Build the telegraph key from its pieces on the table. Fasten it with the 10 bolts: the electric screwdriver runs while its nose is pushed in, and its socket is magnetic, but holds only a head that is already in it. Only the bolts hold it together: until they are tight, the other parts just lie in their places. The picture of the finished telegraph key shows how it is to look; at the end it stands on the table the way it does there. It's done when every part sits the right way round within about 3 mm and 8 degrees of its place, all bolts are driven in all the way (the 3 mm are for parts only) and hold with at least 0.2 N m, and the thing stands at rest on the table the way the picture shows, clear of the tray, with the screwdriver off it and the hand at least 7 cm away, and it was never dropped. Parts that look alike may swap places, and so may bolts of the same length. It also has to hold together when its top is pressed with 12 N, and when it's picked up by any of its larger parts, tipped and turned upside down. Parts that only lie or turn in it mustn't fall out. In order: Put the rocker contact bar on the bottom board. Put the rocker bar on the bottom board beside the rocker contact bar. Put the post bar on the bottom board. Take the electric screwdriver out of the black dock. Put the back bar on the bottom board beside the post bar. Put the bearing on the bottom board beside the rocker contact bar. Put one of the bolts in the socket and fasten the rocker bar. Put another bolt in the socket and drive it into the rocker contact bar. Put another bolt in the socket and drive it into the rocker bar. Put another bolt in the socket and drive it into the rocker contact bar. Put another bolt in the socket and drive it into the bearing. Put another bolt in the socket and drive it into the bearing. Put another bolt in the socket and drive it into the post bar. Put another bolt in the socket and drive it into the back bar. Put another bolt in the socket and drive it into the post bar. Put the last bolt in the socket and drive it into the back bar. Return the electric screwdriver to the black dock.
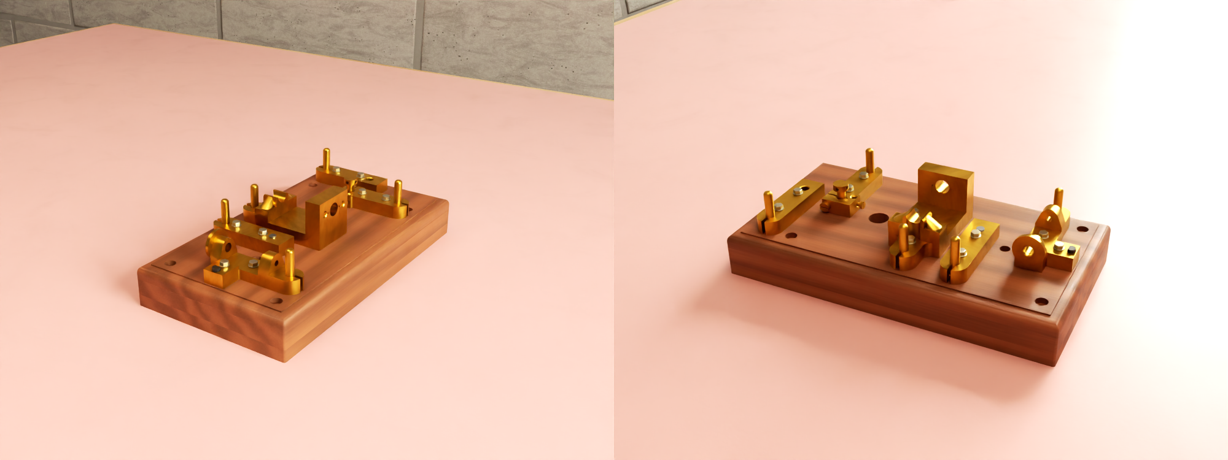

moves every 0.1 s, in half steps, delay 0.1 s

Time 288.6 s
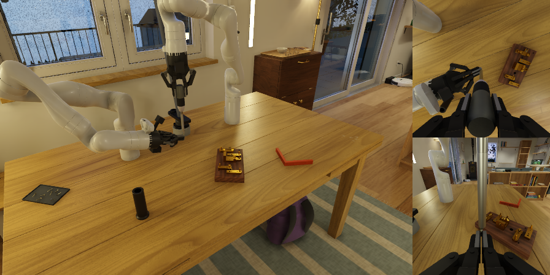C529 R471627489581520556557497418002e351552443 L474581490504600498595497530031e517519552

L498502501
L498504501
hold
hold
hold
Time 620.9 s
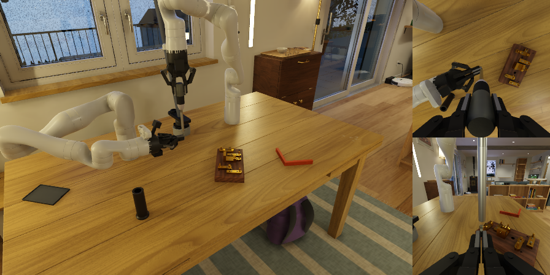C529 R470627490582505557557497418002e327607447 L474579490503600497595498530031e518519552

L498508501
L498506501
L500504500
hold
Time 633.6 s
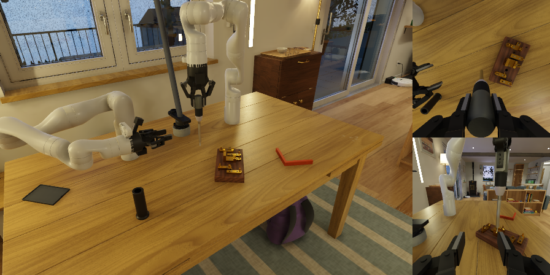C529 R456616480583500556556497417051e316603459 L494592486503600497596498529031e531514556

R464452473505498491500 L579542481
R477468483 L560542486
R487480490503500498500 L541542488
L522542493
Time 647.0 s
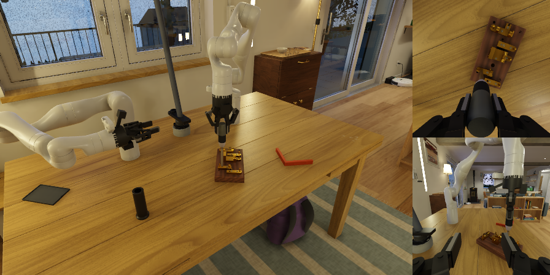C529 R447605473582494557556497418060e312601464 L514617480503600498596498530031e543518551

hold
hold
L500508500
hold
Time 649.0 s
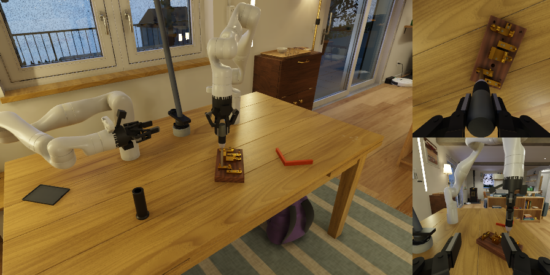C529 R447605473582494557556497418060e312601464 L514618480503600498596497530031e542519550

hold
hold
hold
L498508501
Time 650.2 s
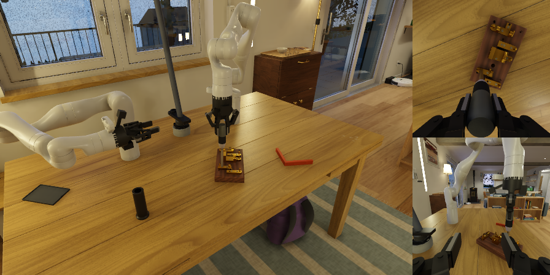C529 R447605473582494557556497418060e312601464 L514619480503600498596498530031e543519550

hold
L498510501
hold
hold
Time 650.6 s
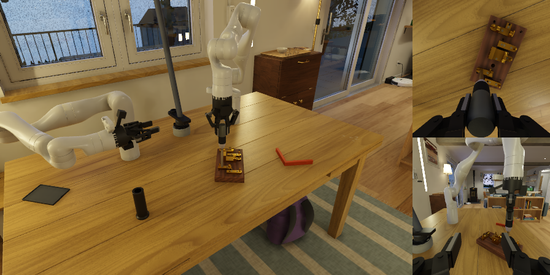C529 R447605473582494557556497418060e312601464 L514619480503600498595498530031e543519550

hold
hold
hold
L500510500
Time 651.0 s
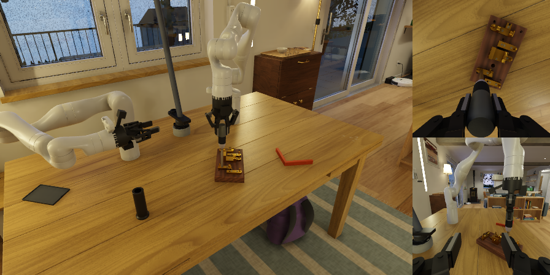C529 R447605473582494557556497418060e312601464 L514619480503600498596498530031e543519551

hold
hold
hold
hold
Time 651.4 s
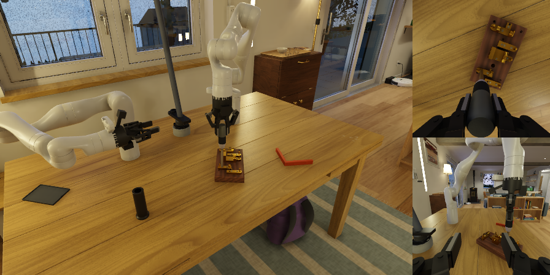C529 R447605473582494557556497418060e312601464 L514619480503600498595498530031e543519551

L500510503
hold
hold
hold
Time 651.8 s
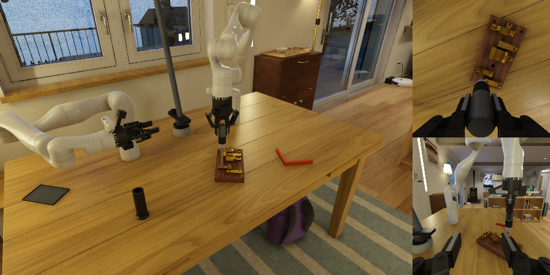C529 R447605473582494557556497418060e312601464 L514619480503600497596498530031e543518551

hold
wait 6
L500508500
hold
L500502500
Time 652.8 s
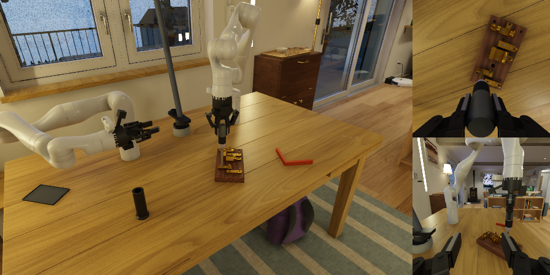C529 R447605473582494557556497418060e312601464 L514619480503600497596498530031e543518551

L500496503
L500484503
L497470502
L488448501500500500500
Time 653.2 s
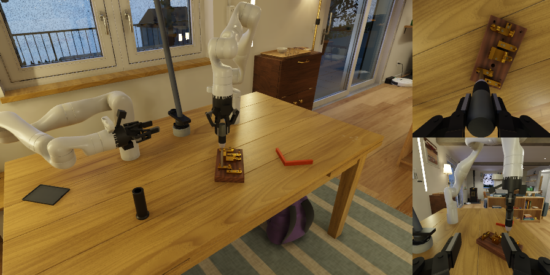C529 R447605473582494557556497418060e312601464 L514618481503600497596498530031e543518552

L475440504
L453446514
L432454520
L412464523
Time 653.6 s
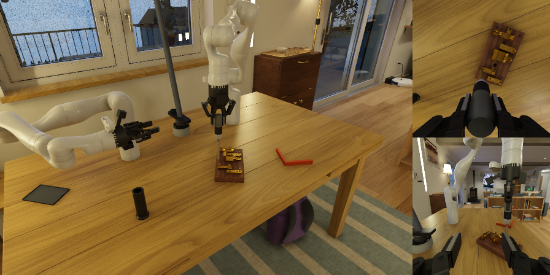C529 R447605473582494557556497418060e312601464 L509607482502600497595499530031e540516554

L402470523
L397476524
L402478523
R499498498 L416480519
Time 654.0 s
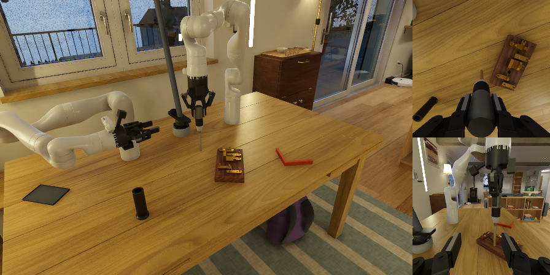C529 R447605473582494557557497418060e312601464 L489601487503600497595498530031e530516554

L437482513
R504498502 L465490507
R512500509 L484494502
R523500517
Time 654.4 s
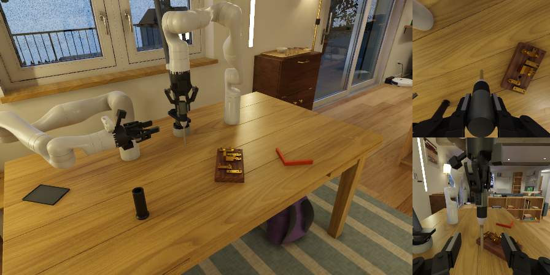C529 R447605473582494556556497417060e312601464 L475597490503600497595498530031e522517554

R532500521
R535498526
R535500526
R530500522 L500498500
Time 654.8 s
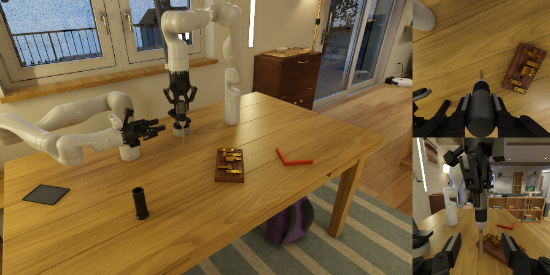C529 R453605477582494557557497418060e315601460 L474597490503600497596498530031e522517553

R522502516
R513502510
R506502505
hold
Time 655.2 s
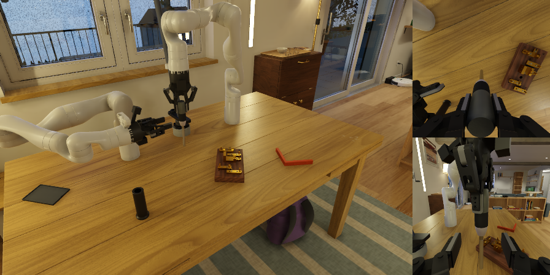C529 R458605481582493557557497418060e317602457 L474597490503600497596498530031e522517553

hold
R500500500
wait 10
R503500500
R508500504
R516500511
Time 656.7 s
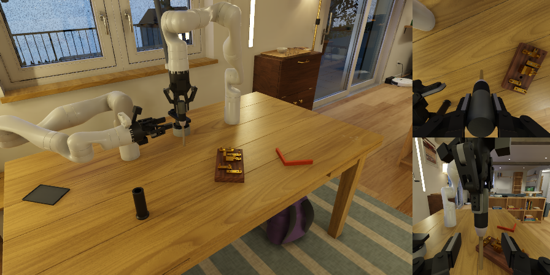C529 R459605481582494556556497417060e318602457 L474597490503600497596498530031e522517553

R523500517
R528500524
R530500525
R527500522
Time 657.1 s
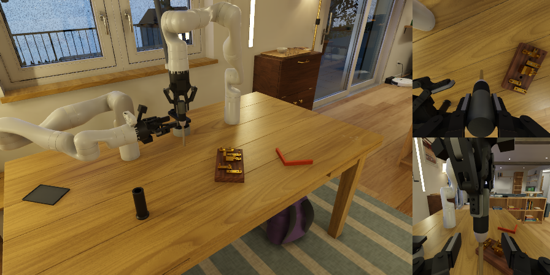C529 R463605485582493557557497418060e321603453 L474597490503600497596498530031e522517553

R526500520
R525500519
R526502518
R524502514
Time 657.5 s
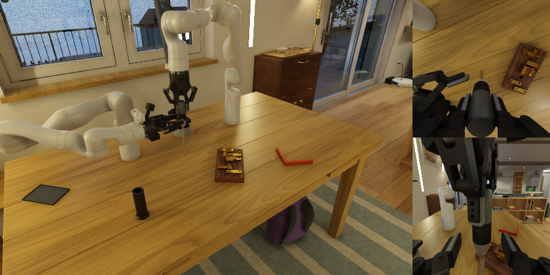C529 R469605489582493557557497418060e325603448 L474597490503600497596498530031e522517553

R517500512
R511498507
hold
hold
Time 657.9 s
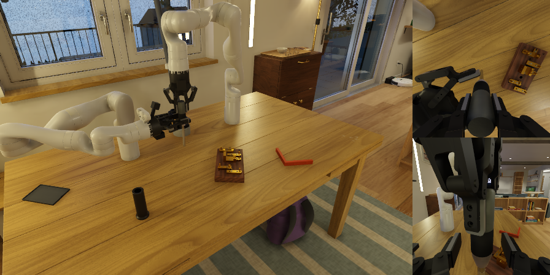C529 R473605492582493557557497418060e329604445 L474597490503600497596498530031e522517553

R500500500500500500460
R500500500500500500460
R500500500500500500460
R500500500500500500460
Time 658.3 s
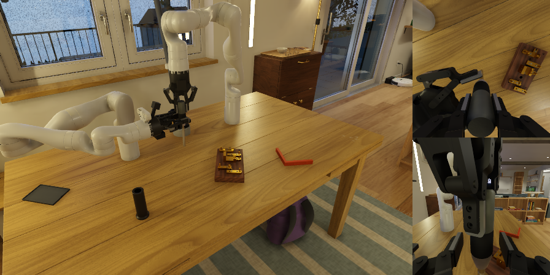C529 R474605492582493557557497418044e329604445 L474597490503600497596498530031e522517553

R500500500500500500490 L500500500
R500500500500500500490
R500500500500500500490
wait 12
L500500500500500500525
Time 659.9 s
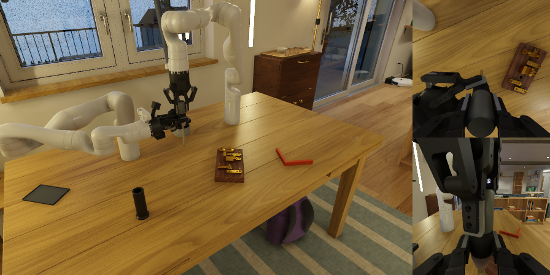C529 R474605492582494557557497418031e329604445 L474597490503600497596498530031e522517553

hold
hold
hold
hold
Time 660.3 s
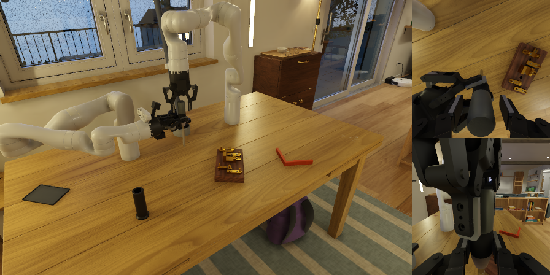C529 R474605492582494557557497418031e329604445 L474597490503600497596498530056e522517554

L500498500
L502494499
L502482499
L500466500
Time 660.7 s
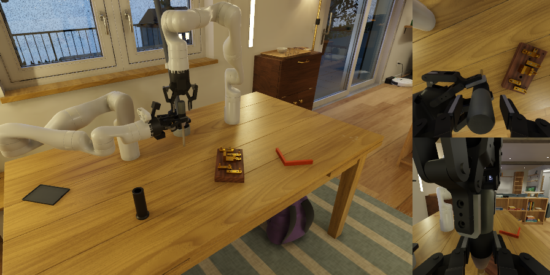C529 R474605492582494557557497418031e329604445 L474596490503600497596498530056e522517554

L499450498
L503442500
L512444506
R498498497 L522450516
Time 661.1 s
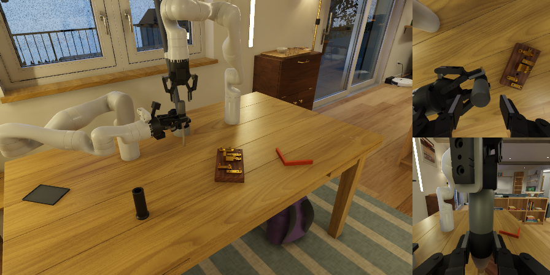C529 R474605492582494557557497418031e329604445 L475585490503600497596499530056e521517554

R493496488 L542462528
R486494473500502500500 L563476539
R476490453500504500500 L579488550
R466486430500504500500 L588496558
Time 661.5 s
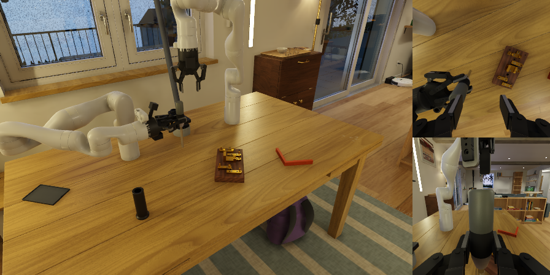C529 R471605488583494556556497417031e327603446 L485578497503600496596498530056e527511561

R461484414500504500500 L591496561
R459482408500506500500 L586494562
R455482406500506500500 L583492562
R452484403499506498500 L583496562
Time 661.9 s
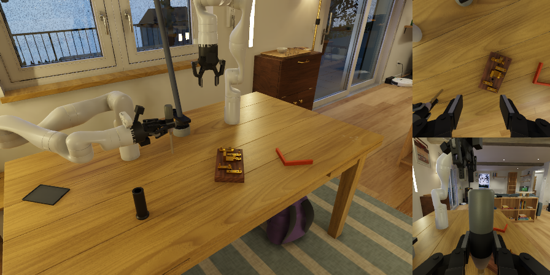C529 R463601470585494552552497414031e321600453 L504577510503600496596499529056e539502579

R451488401499506498500 L573496555
R451492401500506500500 L559492543
R451494404500506500500 L538494526
R449492405500508500500 L518498514
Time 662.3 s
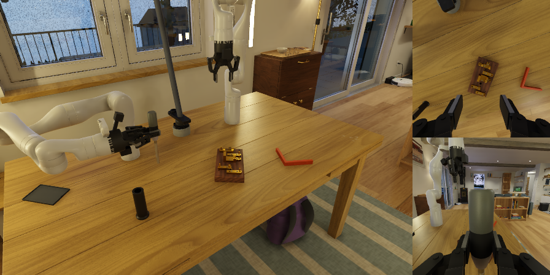C529 R452599449588494547547497412031e318598456 L519576521503600496596499530056e542498596

R453492407500508500500 L505500504
R459494408500506500500
R470504425502504499500
R477514444
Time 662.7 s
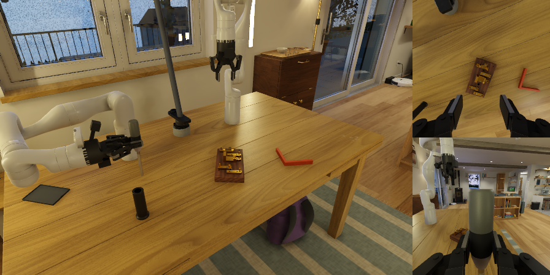C529 R442598429590494543543497410031e319598455 L520576522503600497595498530056e542497599

R487526470500502500500 L500500500
R495534486
R500540497
R500542500
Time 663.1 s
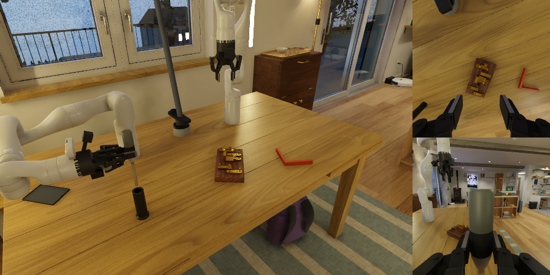C529 R439604423591493542541497409031e321601453 L520576522503600497596498530056e542497598

R500542503
R498542504
R498546501
R499548498e503538500
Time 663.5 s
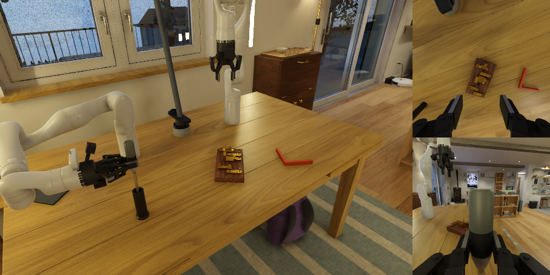C529 R439613424591493542541497409031e321607453 L520576522503600497596498530056e542497598

R499552498
R500554500
R500552500
R502550499
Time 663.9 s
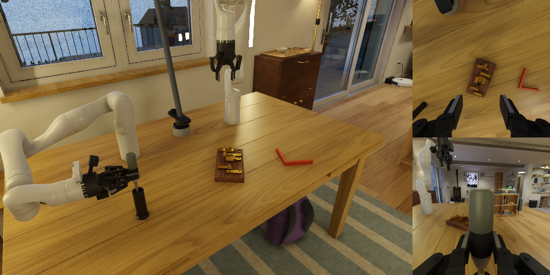C529 R438625423591493542541497409031e322615453 L520576522503600497596498530056e542497598

R502542499
R502536499
R503524500
R503516500
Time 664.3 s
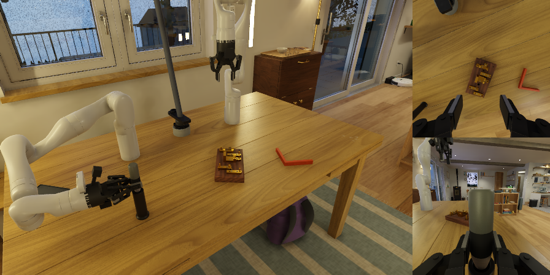C529 R439634423591493542541497409031e324620453 L520576522503600497596498530056e542497598

R500512500
R497508500
hold
R499502498
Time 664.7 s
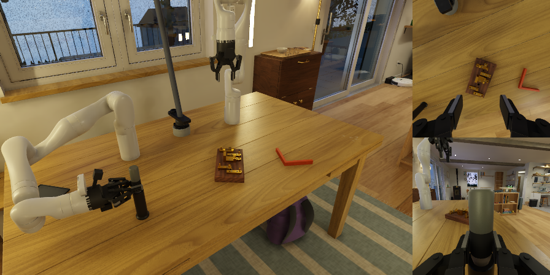C529 R439636423591493542542497409031e324622453 L520576522503600497596498530056e542497598

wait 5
R499502498500500500530
R499504498
hold
hold
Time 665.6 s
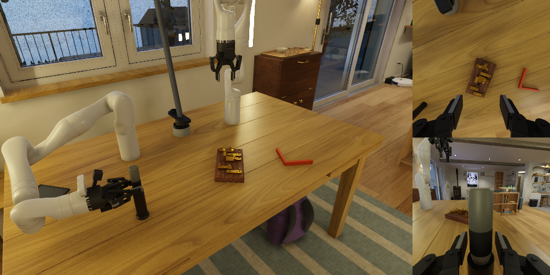C529 R439636423591493542542497409054e324622453 L520576522503600497596498530056e542497598

hold
R498498501
hold
R490496497
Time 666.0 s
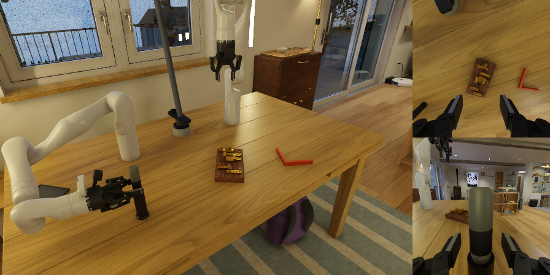C529 R439636423591493542542497409061e324622453 L520576522503600497596498530056e542497598

R479498493
R465498484
R456500479
R450496475
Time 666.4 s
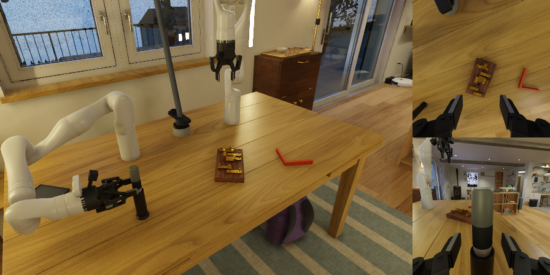C529 R434636422591493542542497409061e323621453 L520576522503600497596498530056e542497598

R453494476
R460478481
R469458486
R481442492
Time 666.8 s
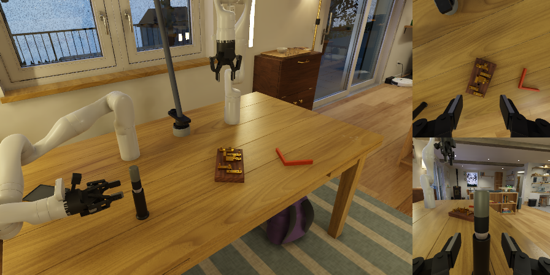C529 R424634417591493541541497409061e323619453 L520576522503600497596498530056e542497598

R492440496
R500454500
R500472500
R500490500
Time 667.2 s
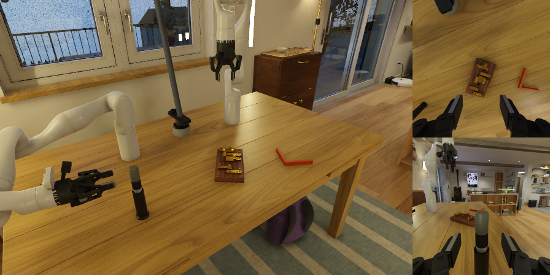C529 R422622416591494542542497409061e322611453 L520576522503600497596498530056e542497598

R500496500
hold
hold
hold
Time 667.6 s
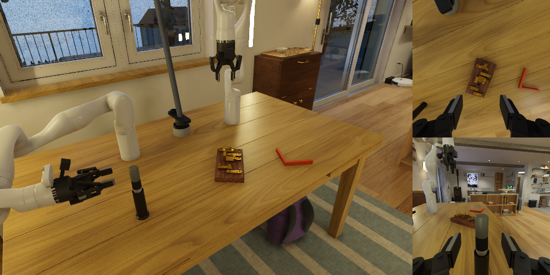C529 R421620416591493542542497409061e321611453 L520576522503600497596498530056e542497598

hold
hold
hold
hold
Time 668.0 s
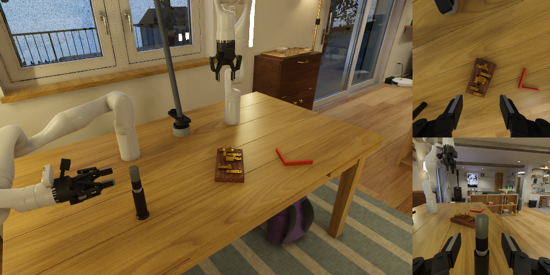C529 R422620416591493542542497409061e321611453 L520576522503600497596498530056e542497598

hold
hold
hold
hold
